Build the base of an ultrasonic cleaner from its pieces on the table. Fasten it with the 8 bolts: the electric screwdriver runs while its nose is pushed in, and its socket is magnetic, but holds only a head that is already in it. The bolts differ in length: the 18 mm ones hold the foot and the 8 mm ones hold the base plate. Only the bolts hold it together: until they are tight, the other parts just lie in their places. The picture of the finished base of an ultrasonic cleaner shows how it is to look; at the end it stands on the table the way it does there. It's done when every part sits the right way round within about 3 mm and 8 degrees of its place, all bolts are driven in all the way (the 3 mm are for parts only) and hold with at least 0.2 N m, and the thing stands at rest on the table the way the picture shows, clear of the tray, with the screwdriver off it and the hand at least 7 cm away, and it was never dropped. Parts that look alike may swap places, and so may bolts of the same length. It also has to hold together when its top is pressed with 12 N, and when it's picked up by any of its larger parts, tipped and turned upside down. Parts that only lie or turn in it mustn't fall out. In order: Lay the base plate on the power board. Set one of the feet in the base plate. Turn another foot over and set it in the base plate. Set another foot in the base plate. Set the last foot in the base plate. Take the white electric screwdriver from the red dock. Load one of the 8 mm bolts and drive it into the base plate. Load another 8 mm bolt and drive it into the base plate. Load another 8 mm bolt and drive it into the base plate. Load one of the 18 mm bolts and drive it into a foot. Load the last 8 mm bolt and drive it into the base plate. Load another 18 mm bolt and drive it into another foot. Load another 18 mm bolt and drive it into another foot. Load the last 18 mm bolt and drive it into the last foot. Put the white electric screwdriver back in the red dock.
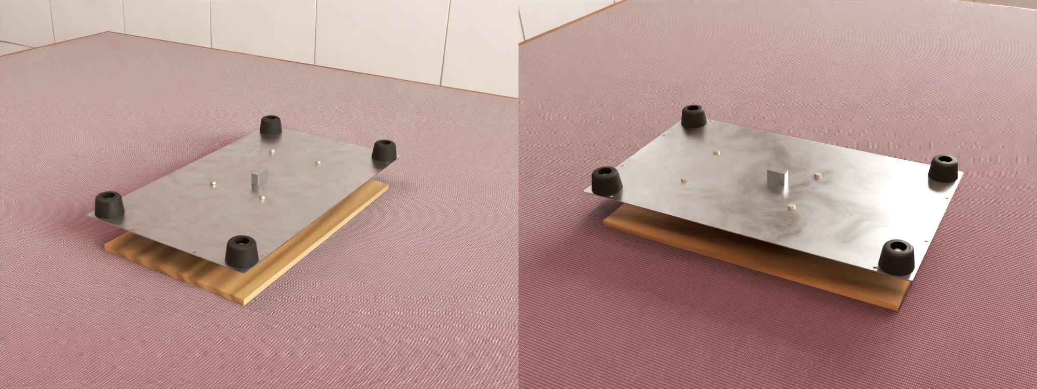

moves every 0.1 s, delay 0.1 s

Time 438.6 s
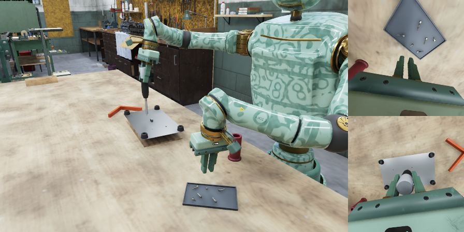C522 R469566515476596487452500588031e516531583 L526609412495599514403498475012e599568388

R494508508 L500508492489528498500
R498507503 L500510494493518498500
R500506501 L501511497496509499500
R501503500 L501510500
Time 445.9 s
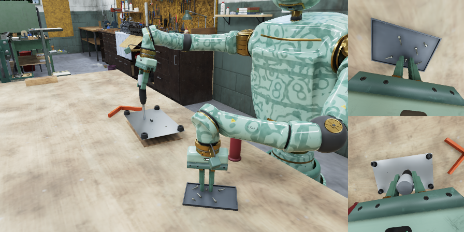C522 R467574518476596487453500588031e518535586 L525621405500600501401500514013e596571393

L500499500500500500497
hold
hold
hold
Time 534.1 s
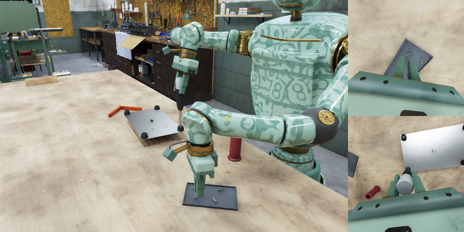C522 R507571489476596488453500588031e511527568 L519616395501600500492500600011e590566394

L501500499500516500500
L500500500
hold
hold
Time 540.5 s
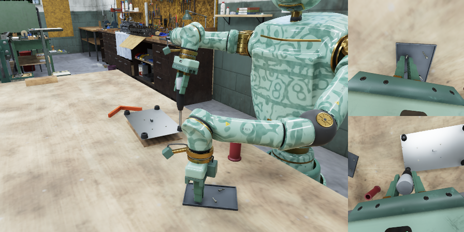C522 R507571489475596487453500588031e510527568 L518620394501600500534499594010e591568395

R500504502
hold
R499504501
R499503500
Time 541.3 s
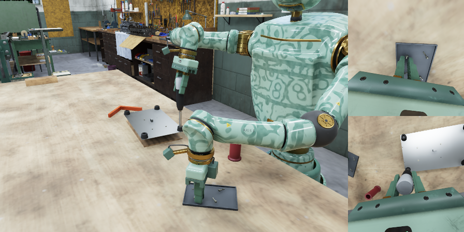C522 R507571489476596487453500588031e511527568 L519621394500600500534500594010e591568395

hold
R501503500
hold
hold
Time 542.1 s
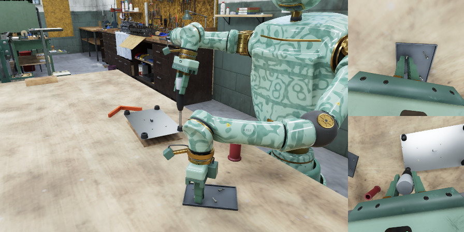C522 R507571489476596487453500588031e511527568 L519621394500600500534500594010e591568395

hold
hold
hold
hold
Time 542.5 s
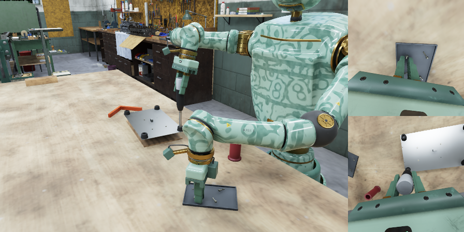C522 R507571489476596487453500588031e511527568 L519621394500600500534500594010e591568395

hold
hold
hold
hold
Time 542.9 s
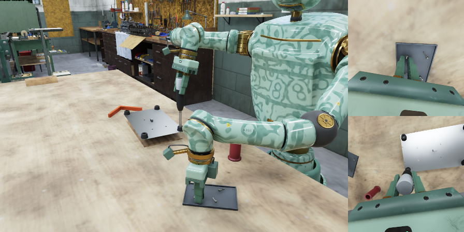C522 R507572489476596487453500588031e511527568 L519621394500600500534500594010e591568395

hold
hold
hold
hold
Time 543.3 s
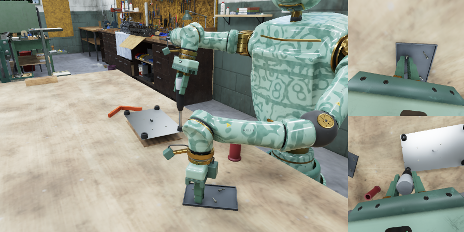C522 R507572489476596487453500588031e511527568 L519621394500600500534500594010e591568395

hold
hold
hold
hold
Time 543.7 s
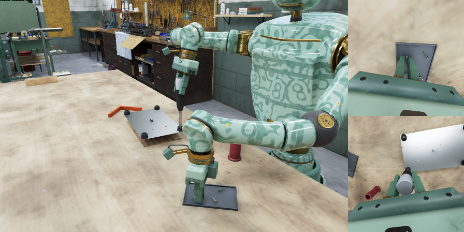C522 R507572489476596487453500588031e511527568 L519621394500600500534500594010e591568395

hold
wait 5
L500501500500500500497
hold
L500501501500500500497
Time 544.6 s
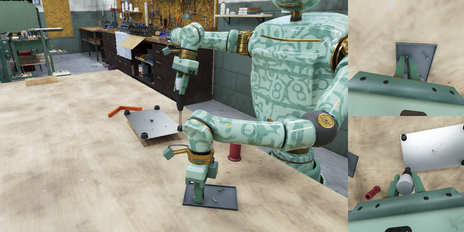C522 R507572489476596487453500588031e511527568 L519621394500600500534500594003e591568395

hold
hold
hold
R500503500
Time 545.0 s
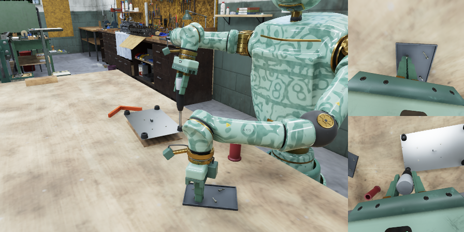C522 R507572489476596487453500588031e511527568 L519621394500600500534500594002e591568395

L500501500500500500505
R500504500
hold
hold
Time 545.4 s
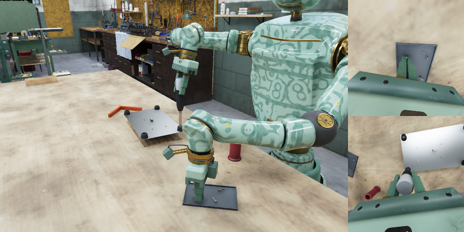C522 R507572489476596487453500588031e510528568 L519621394500600500534500594002e591568395

hold
hold
L500497500
R500503501 L500493500
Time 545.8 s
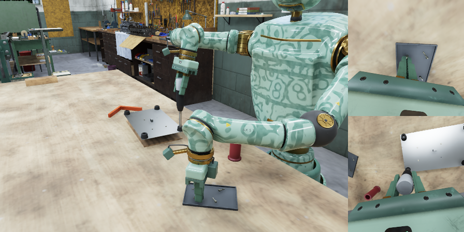C522 R507572489476596487453500588031e510528568 L519621394500600500534500594002e591568395

R501503501 L500487501501496500500
L501484503502490500500
L501485507505481501500
R500504500 L500488510508471502500
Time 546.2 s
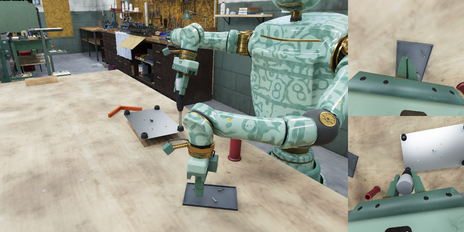C522 R507572489476596487453500588031e511528568 L519615395500600502524498597002e591567394

L501492513510461501500e509499492
L503496515512454500500
L503498517514451499500
R501504501 L503499517516450497500
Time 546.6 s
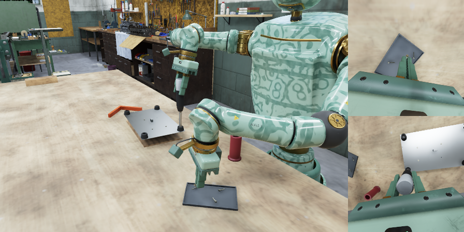C522 R507572489476596487453500588031e511528568 L519613401493599515467484593002e594567391

L502498517517451495500
R500504500 L502497517518452493500
L502497517519452491500
R500504500 L502497516520453489500
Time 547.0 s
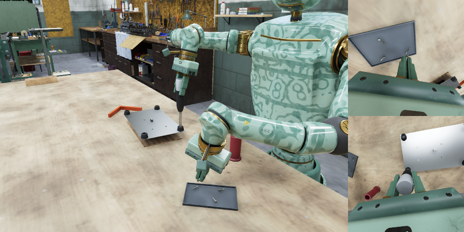C522 R507573489476596487453500588031e511528568 L520612408484594531414472542002e600570388

L502497516521454487500
R500504501 L502497517522455485500
R500504501 L503497517523456483500
L503497517524457482500
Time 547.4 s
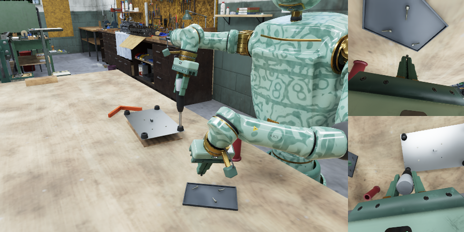C522 R507573489476596487452500588031e511528568 L521611415476586545405489472002e605572386

L503496516525458480500
R500504501 L503497516526460479500
L502497516527462477500
L503497517528463475500
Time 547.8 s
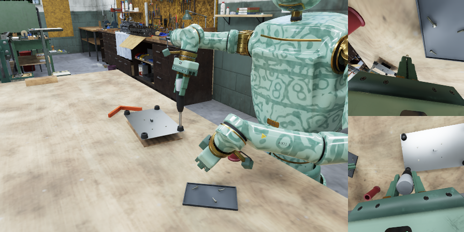C522 R507573489476596487452500588031e511528568 L522609421469575558440532426002e610575384

L503496516528465474500
L503497516528466473500
L502496516529468472500
L502496516531470470500
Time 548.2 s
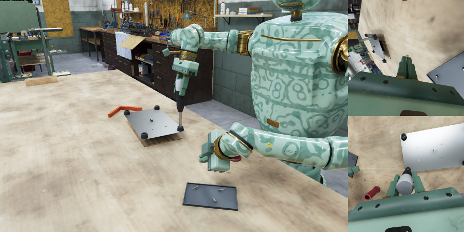C522 R507573489476596487453500588031e511528568 L524608428463563569501574433002e615577383

L503497515531472469500
L503497515532473468500
L503496516532475467500
L503496516533478466500
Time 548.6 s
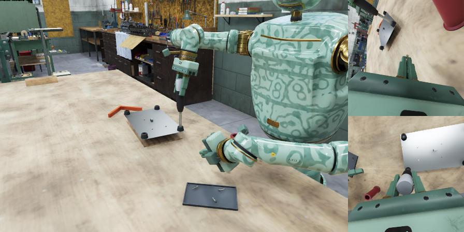C522 R507573489476596487453500588031e511528568 L525607435459548578557580482002e619579383

L504496515533480466500
L503496515533482465500
L502495514531485467500
L502497514528488471500
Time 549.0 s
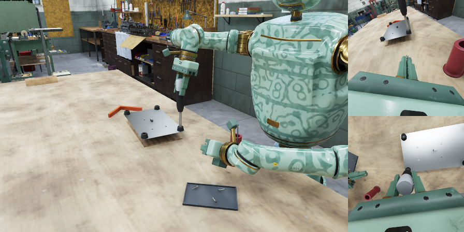C522 R507573489476596487453500588031e511528568 L526605441456531584587537532002e621581384

L501498512521491478500
L500499509514495485500
L499500506508498492500
L499501503503499497500
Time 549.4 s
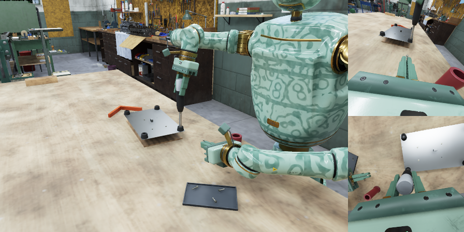C522 R507573489476596487453500588031e511528568 L527604445454521586588500547002e622582385

L499500502
hold
hold
L500500500
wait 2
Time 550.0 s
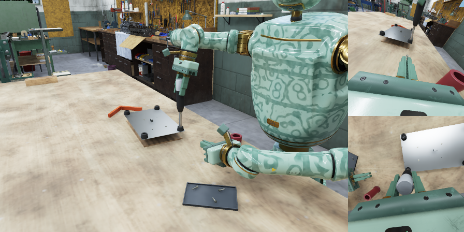C522 R507573489476596487453500588031e511528568 L526605446454521586588499548002e622583385

hold
hold
hold
hold
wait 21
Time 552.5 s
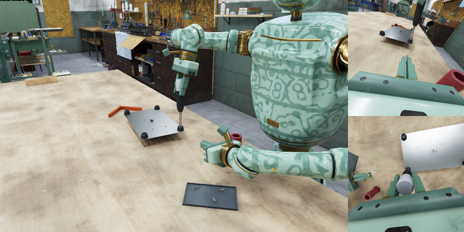C522 R507573489476596487453500588031e511528568 L526605446454521586588499548002e622583385

hold
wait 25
R500492500
R500471500
R502466497
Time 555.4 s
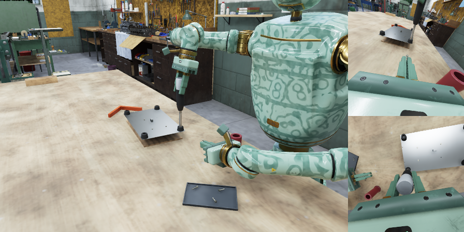C522 R507570489477596487453500588031e511527568 L526605446454521586588499548002e622583385

R504476493
R507490485
R510493476
R514491467e496492464
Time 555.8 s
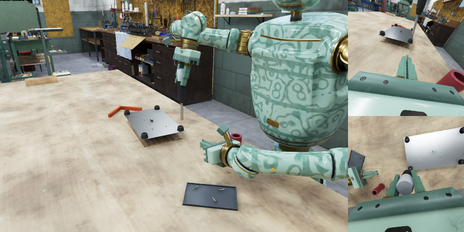C522 R509562485476596487453500588031e510520564 L526605446454521586588499548002e622583385

R518489460
R520489456
R520488455
R521489456
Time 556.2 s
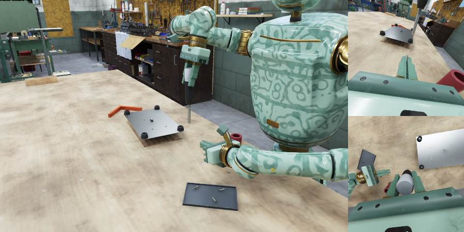C522 R515558468476596488453499588031e510516546 L526605446454521586588499548002e622583385

R522489456e511491453
R519492460
R515497468
R510502479
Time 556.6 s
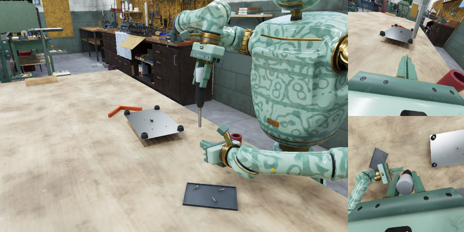C522 R523555450476596488453499588031e514511527 L526604446454521586588499548002e622582385

R505504488
R502505495
R501505499
R501504501
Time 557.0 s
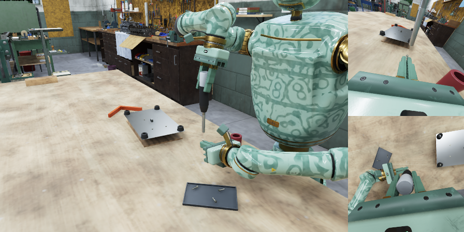C522 R525557445476596487453500588031e515512521 L526605446454521586588499548002e622583385

R500502501
R500500501
hold
hold
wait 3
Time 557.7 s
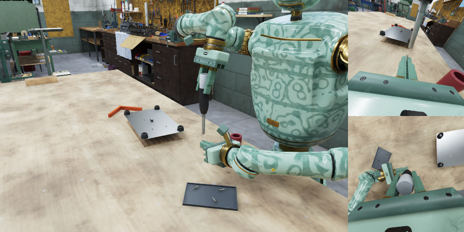C522 R525558445476596487453500588031e515513521 L526605446454521586588499548002e622583385

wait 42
R501499501
R500501501
R500504501
R500506500
R501508500
R501507500
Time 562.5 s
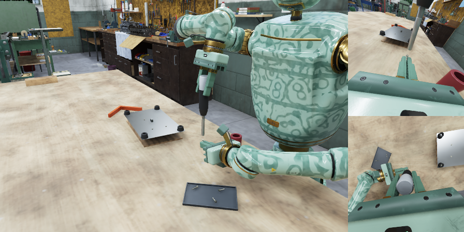C522 R525560445476596487453500588031e515514521 L526605446454521586588499548002e622583385

R501505501
R501503501
R501503501
R500502500
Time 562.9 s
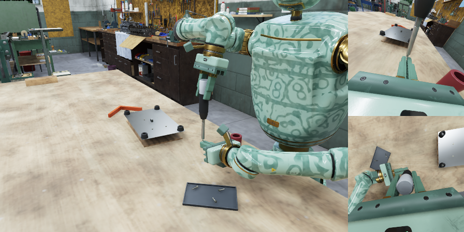C522 R525563445476596487453500588031e514516521 L526605446454521586588499548002e622583385

R500502500
R500503500
R501504501
R501505501
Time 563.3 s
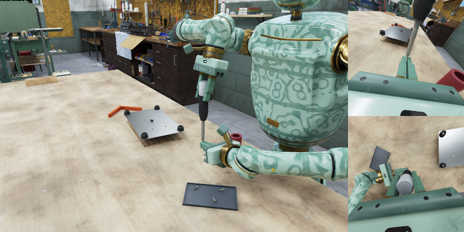C522 R525564445476596487453500588031e514517521 L526605446454521586588498548002e622583385

R501506500
R501507500
hold
hold
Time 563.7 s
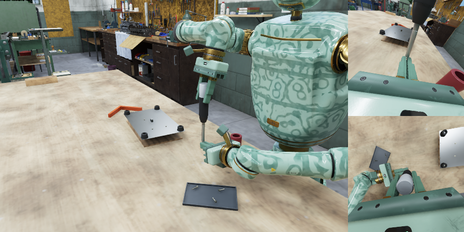C522 R525566445476596487453500588031e514518521 L526605446454522586588499548002e622582385

R501500501
R501498500
R501498500
hold
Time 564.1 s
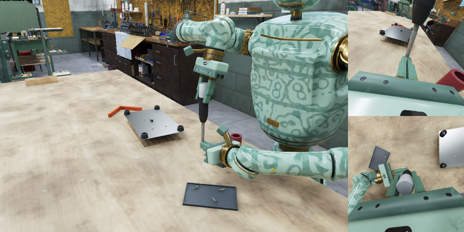C522 R525566445476596487452500588031e514517521 L526605446454521586588499548002e622582385

R501500501
hold
hold
hold
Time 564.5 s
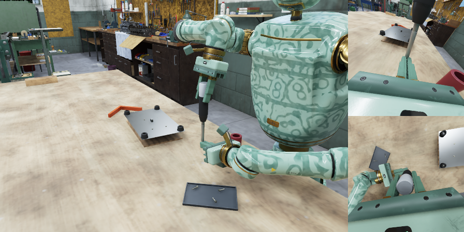C522 R525565445476596487453500588031e514517521 L526605446454521586588499548002e622582385

hold
hold
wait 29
L500498500500500500515
L500498500500500500511
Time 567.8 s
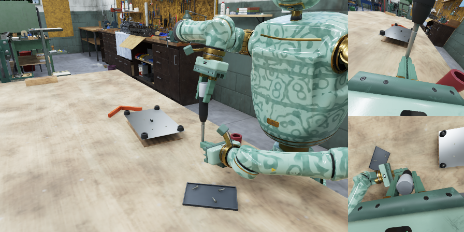C522 R525565445476596487453500588031e514517521 L526605446454521586588499548002e622583385

hold
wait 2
L501500500
L502500499
R501497500 L504499496500500501500
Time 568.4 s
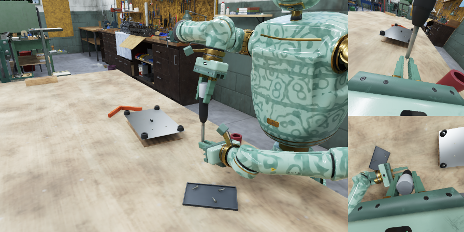C522 R525566445476596487453500588031e514517521 L526604446454521586588499548013e622582385

R501495500 L505498493498501502500
R500492502 L506498488492503506500
R498489504 L507498483486505511500
R494489511e496498511 L505500481478508518500
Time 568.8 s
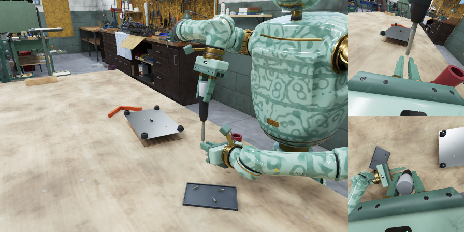C522 R525564445476596487453500588031e514516521 L528604443454523586589504546013e624581384

R489490520 L502502480470512523500
R483494531 L500503480466517526500
R477497540 L499503479464520528500
R475501545 L500504480464523527500
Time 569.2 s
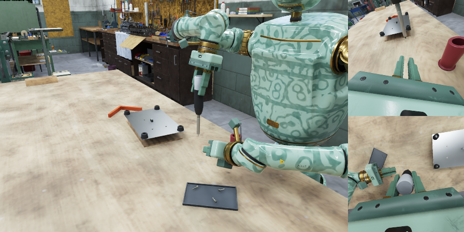C522 R520561453476596487453500588031e512516529 L529605434458542581586546521013e623577380

R474502547e493511549 L499504480464526525500
R474502547 L499504479465529523500
R473502548 L499503479466531522500
R473501548 L500503479467534520500
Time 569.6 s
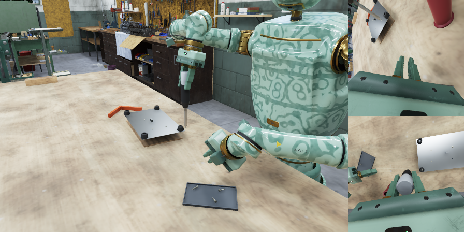C522 R510562472476596487452500588031e509520550 L528607425465566567558571461013e619571378

R473501548 L500502478468536517500
R474501548 L500502477470538515500
R473501549 L500502477472540513500
R473501549 L501502477473542510500
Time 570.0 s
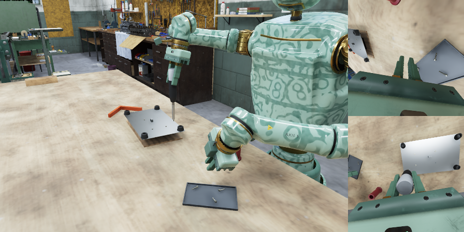C522 R498563492476596487452500588031e512524571 L528608416475584548506551414013e613567378

R473502548 L501501477474543507500
R475503545 L501500477475545504500
R477504541 L501500477477546502500
R481506533 L501502479480543500500
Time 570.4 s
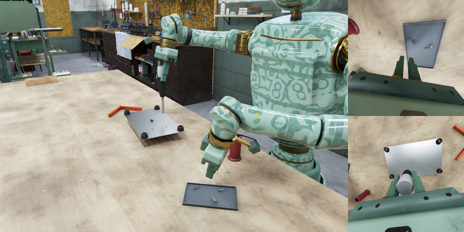C522 R487564512476596487452500588031e519528588 L528609406488596526446515417013e605562380

R486507525 L501505481483539498500
R492509515 L501508485487531497500
R496509507 L500510489491522497500
R500508502 L500511493495512499500
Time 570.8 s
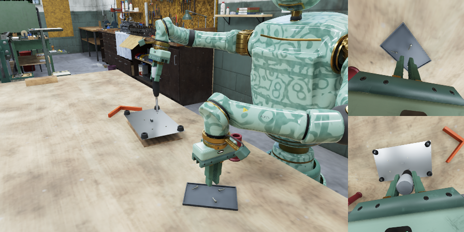C522 R481568523476596487452500588031e524530595 L528611398499600505409501458013e600560383

R501505501 L501511497
R501503500 L502508500499501500500
R501501500 L501504501
hold
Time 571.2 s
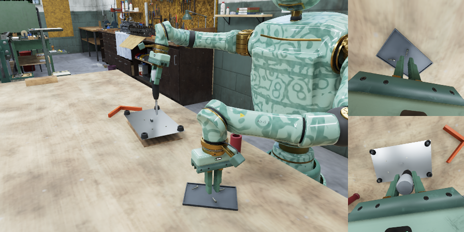C522 R481571524476596487453500588031e524531595 L528615396500600501405500468013e599562384

hold
hold
hold
hold
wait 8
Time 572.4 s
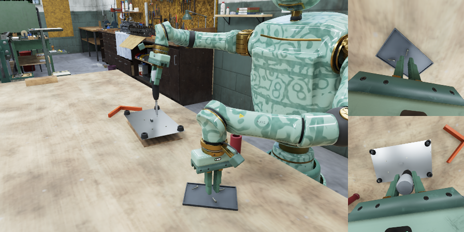C522 R481571524476596487453500588031e524532595 L528616396500600500405500468013e599562384

hold
hold
hold
hold
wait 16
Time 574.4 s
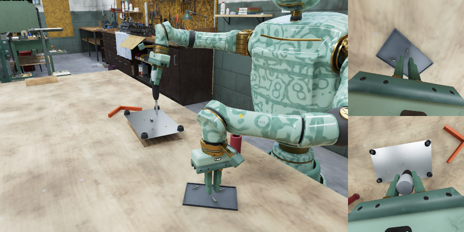C522 R481571524476596487453500588031e524532595 L528616396500600500405500468013e599562384

hold
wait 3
R501500501 L501501500
L502502499
R501501501 L502503498
